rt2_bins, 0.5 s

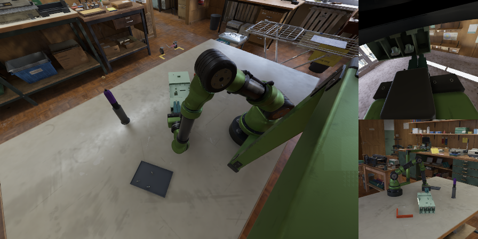R 334 165 84, 77 -64 1, 64 77 1, 6. Camera 31 449 536, 41 -41 -81, -71 -71 0

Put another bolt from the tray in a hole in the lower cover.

0 129 127 128 128 128 128 197
